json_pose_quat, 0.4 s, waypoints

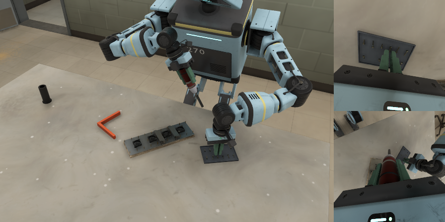R 383 16 244, 0 50 -87, 17 85 49, 37. L 533 214 29, 0 1 -100, 52 -86 -1, 6. Base. Camera 1352 357 921, -70 -32 -64, -42 91 0
{"right": {"position": [0.383, 0.016, 0.244], "rotation": [0.024, -0.083, -0.963, -0.257], "gripper": 0.037}, "left": {"position": [0.533, 0.214, 0.029], "rotation": [0.004, -0.963, -0.269, 0.000], "gripper": 0.006}, "base": [0.000, 0.000, 0.000]}

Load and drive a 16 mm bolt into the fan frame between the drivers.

{"right": {"position": [0.383, 0.016, 0.245], "rotation": [0.024, -0.083, -0.962, -0.258], "gripper": 0.027}, "left": {"position": [0.533, 0.213, 0.013], "rotation": [0.004, -0.961, -0.278, 0.001], "gripper": 0.008}}
